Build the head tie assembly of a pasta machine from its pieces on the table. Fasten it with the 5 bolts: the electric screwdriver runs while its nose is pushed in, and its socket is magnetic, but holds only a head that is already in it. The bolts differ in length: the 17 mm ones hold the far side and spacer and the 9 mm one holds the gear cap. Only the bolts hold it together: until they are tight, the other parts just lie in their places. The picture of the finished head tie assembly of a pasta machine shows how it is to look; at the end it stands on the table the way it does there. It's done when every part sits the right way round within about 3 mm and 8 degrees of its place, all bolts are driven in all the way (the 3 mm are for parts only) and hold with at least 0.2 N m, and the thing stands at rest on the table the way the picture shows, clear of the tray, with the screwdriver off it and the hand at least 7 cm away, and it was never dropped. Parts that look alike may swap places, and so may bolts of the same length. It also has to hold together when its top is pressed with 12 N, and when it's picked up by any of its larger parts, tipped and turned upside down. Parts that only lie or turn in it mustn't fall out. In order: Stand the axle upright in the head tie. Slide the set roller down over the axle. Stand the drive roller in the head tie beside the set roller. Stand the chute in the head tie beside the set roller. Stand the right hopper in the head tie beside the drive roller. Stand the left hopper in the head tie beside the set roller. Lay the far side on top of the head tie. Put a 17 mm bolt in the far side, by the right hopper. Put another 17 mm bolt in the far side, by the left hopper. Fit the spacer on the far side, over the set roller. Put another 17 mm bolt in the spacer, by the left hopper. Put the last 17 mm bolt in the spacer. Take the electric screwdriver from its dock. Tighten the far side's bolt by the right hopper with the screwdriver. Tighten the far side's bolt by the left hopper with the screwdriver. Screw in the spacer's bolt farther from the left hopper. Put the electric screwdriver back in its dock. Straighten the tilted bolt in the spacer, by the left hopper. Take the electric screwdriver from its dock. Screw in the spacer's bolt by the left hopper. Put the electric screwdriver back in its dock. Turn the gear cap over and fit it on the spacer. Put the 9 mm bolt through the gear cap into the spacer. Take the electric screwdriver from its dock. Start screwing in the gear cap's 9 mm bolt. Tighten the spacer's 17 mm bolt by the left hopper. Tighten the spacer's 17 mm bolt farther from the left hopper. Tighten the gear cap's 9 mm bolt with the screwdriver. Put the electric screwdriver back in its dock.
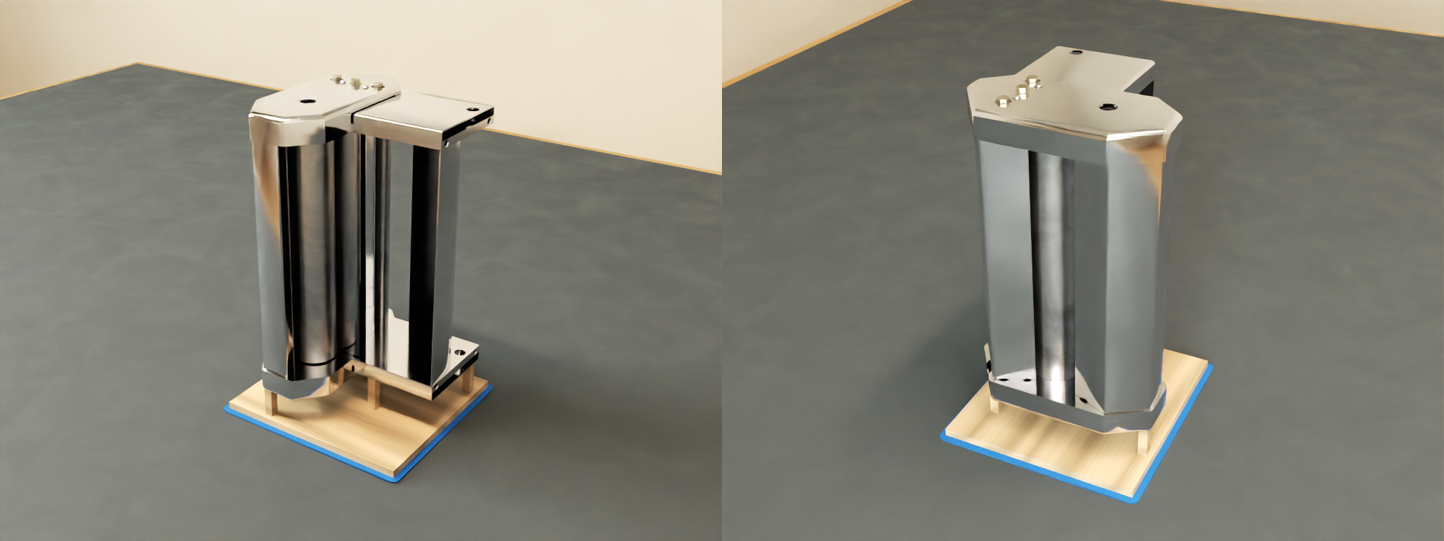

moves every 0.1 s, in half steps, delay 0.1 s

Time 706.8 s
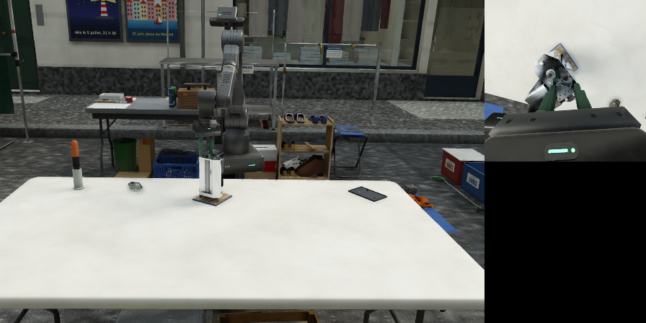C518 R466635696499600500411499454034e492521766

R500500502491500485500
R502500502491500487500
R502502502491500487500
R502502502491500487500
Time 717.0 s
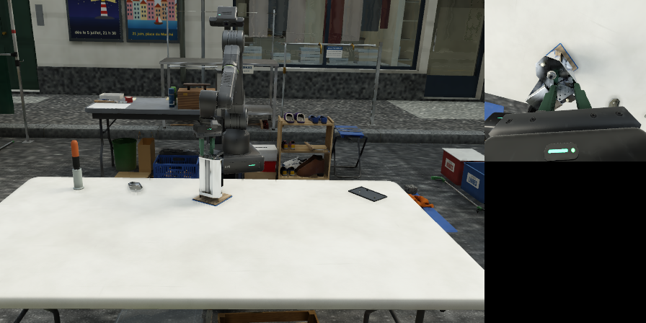C518 R467635695496600502411497454034e492522766

hold
hold
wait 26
R498500502
R498500500
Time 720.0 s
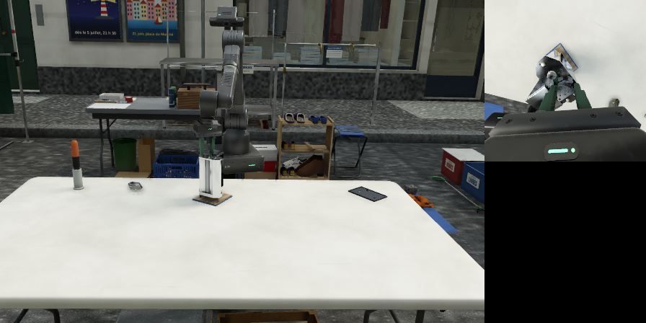C518 R467635695496600502411497454034e492522766

R498500502
hold
R498502502
hold
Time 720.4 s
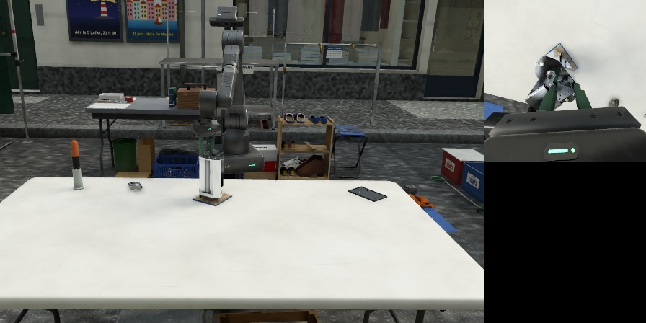C518 R466635695496600502411498454034e492522766

R498500502
R498500504
hold
R498500502
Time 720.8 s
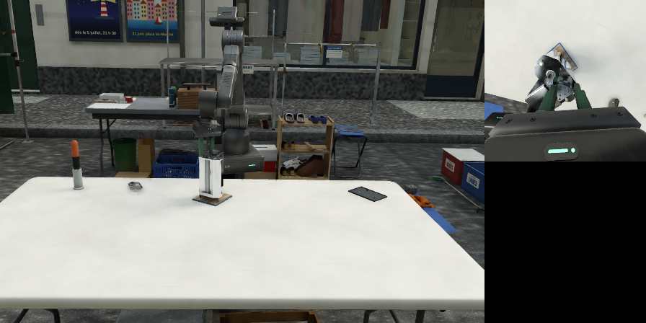C518 R466635695496600502411498454034e492522766

hold
hold
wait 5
R500500502496500496500
R500502502493500490500
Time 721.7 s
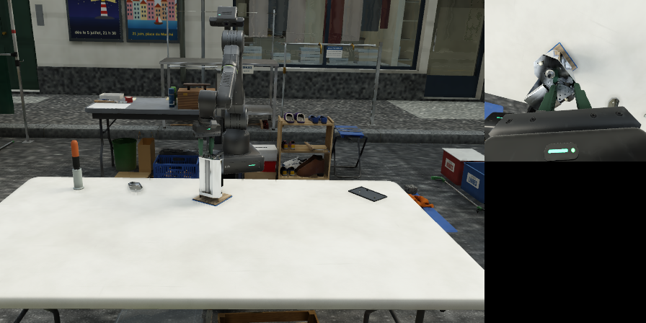C518 R466635695496600502411498454034e492522766

R500502502491500487500
R500500500491500485500
R500500502491500487500
R502500502491500487500
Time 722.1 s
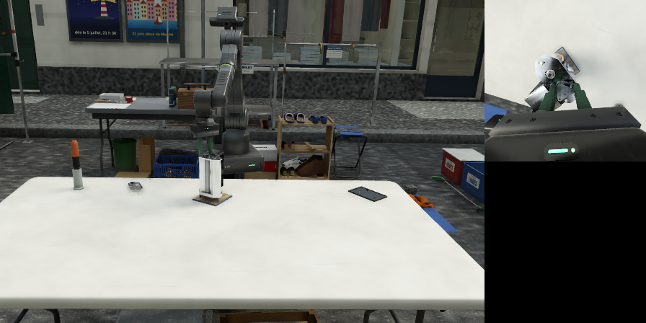C518 R466635695507600496411504454034e489521768

R502500502491500487500
R502500500493500486500
R504500500496500492500
hold
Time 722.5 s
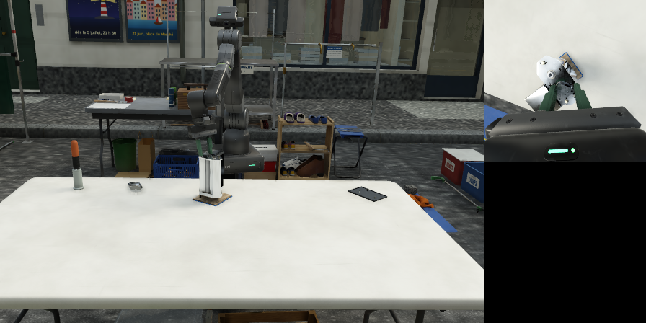C518 R466635695516598490412510454034e487521768

R504502502
hold
R504500502500500498500
hold
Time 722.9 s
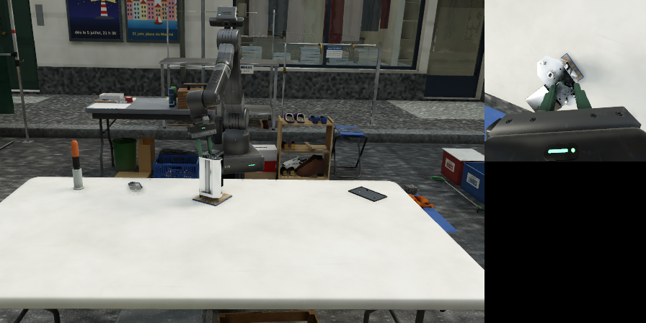C518 R466635695516598489412510454034e487521769

hold
hold
hold
hold
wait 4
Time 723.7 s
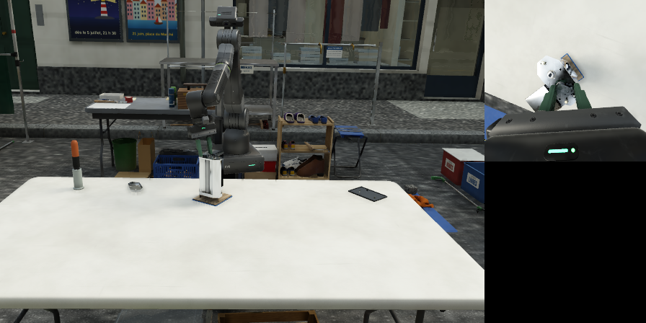C518 R466635695517598489412510454034e487521769

hold
hold
hold
hold
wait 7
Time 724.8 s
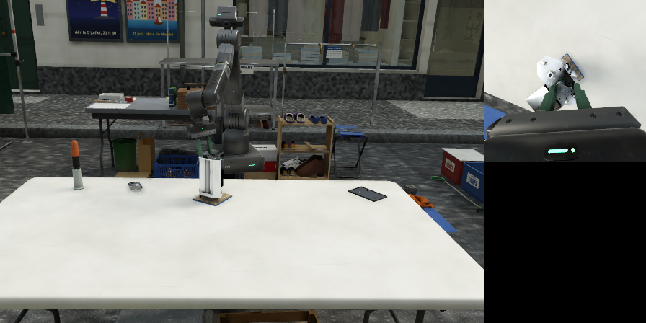C518 R466635695517598489412510454034e487521769

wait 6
R506502500
hold
R508500500
hold
R508502501
hold
R506502502
R504500502
hold
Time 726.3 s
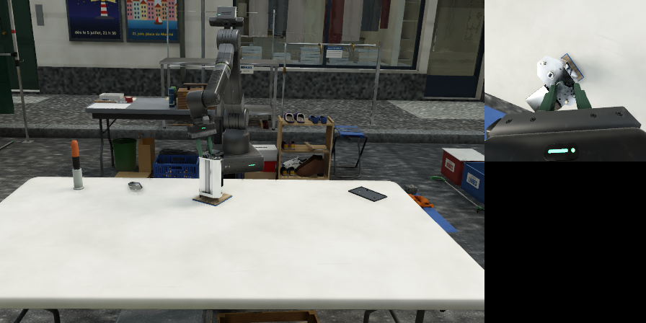C518 R466635695516598489412510454034e487521769

R504502500
R506502500
hold
hold
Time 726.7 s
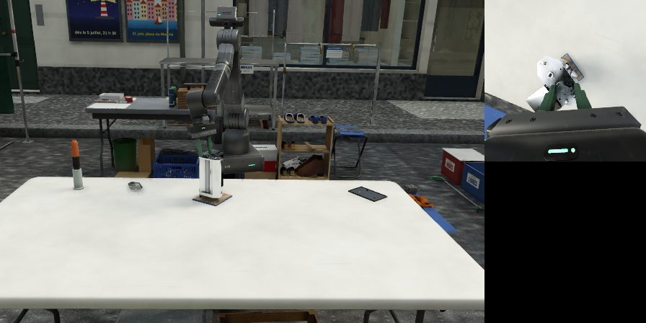C518 R466635695517598490412510454034e487521768

hold
R506500502
hold
hold
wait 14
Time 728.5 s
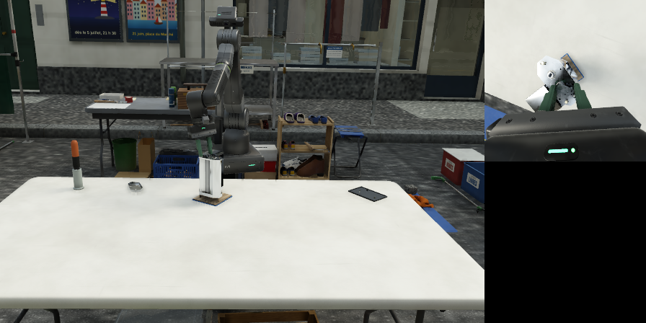C518 R466635695517598489412510454034e487521769

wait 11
R506502502500500500514
R506502502500500500505
hold
hold
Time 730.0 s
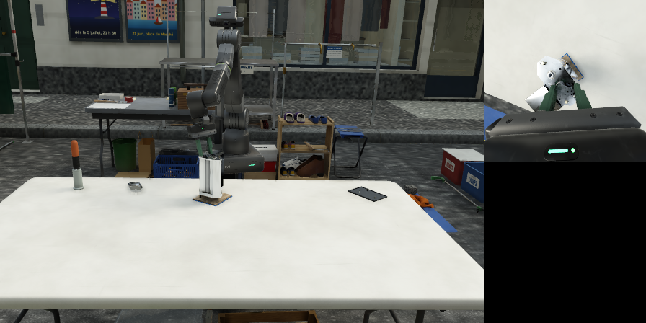C518 R466635695516598489412510454038e487521769

R502498502
hold
hold
hold
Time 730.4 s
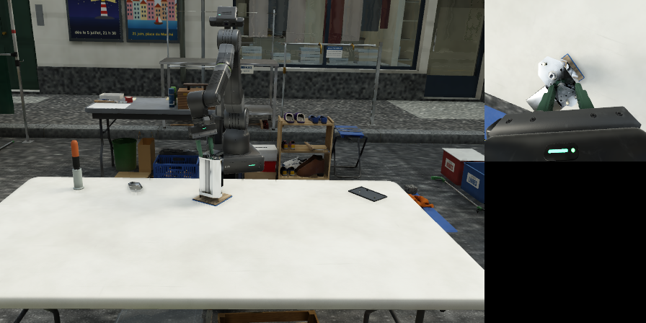C518 R467636695517598490412510454039e487521768

hold
hold
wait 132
R502488502
R502470502
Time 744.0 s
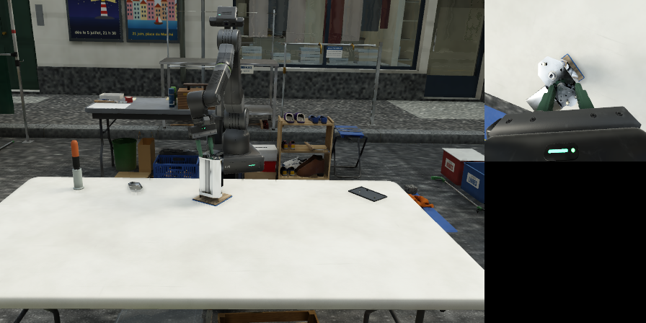C518 R467635695517598490412510454039e488521769

R506458502500496500503
R514460503498486502500
R530470504498476506500
R553480507499470508500
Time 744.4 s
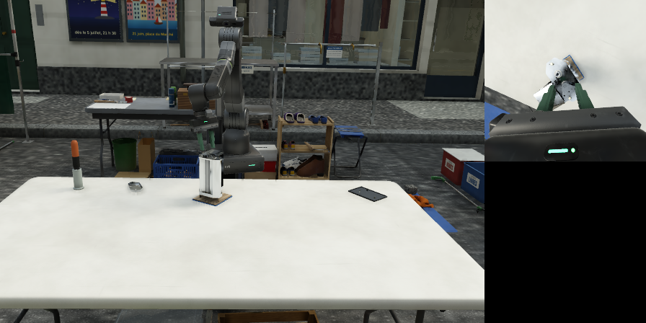C518 R470627695516598490417508445042e490519774

R573488508499466508500
R587494509497464508500
R597502508497464508500
R603508508499464508500
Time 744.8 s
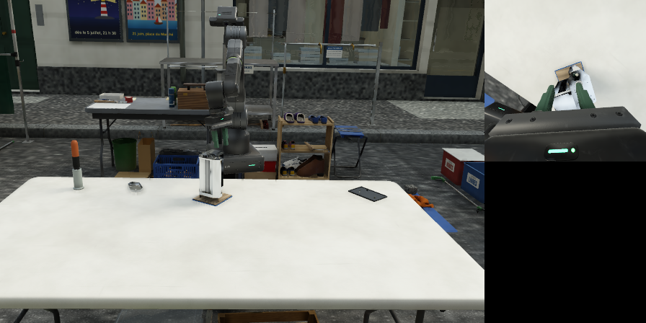C518 R485626696512599492431502428042e495517777

R605512508499466508500
R603514508498468506500
R603514508498468506500
R603516508496468506500
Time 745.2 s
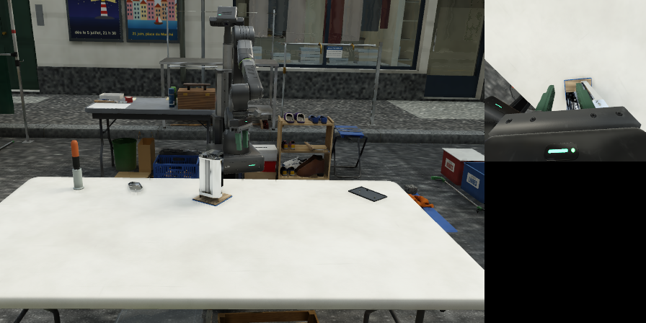C518 R507629698508599494452498412042e503517778

R605516509496468506500
R603518510498470506500
R603520508498470506500
R601520506498470506500
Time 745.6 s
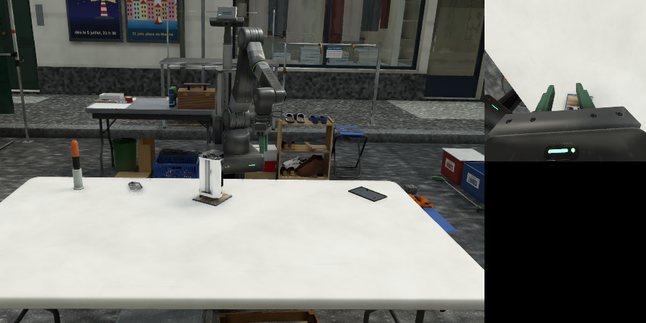C518 R530633699503600493474494404042e511518777

R601520508498470506500
R603522508498470504500
R603524508498470504500
R601522506496470506500
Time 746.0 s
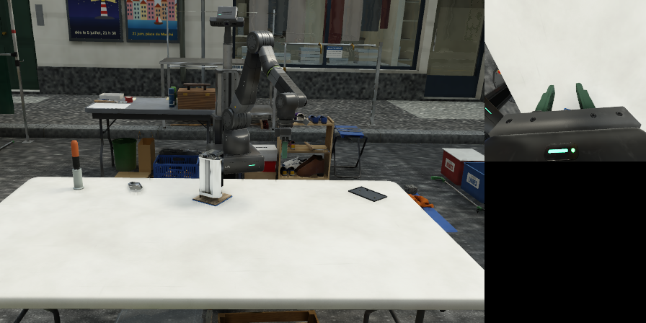C518 R552638701500600492497492400042e522522773

R599522506496472506500
R599524506498472506500
R600526504498470506500
R600526504498470506500
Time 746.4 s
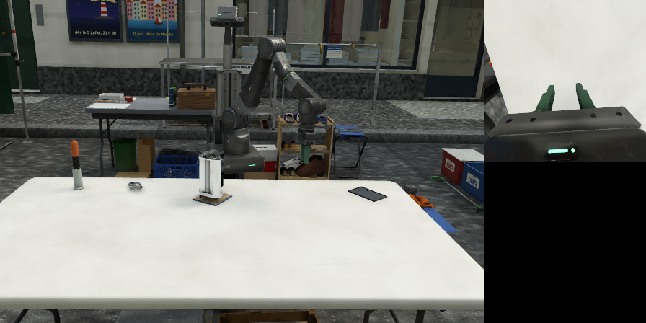C518 R577644702496599490522491403042e540530769

R601526506498470504500
R601526506498470504500
R601526506496470506500
R601526506496470506500
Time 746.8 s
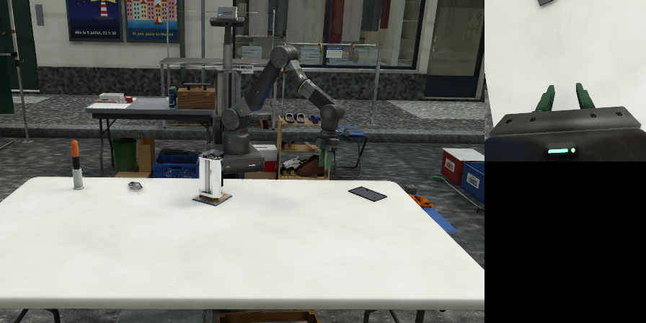C518 R597649702494599488541492409042e550537768

R599528506498470506500
R597530506498470506500
R597532506498468506500
R597532506498468506500
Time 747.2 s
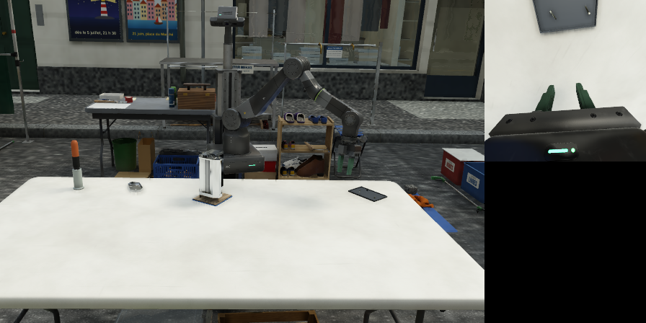C518 R619656703491598485561494421042e565549767

R595536506496468506500
R595538506496466506500
R589538506498466506500
R580540505498466506500
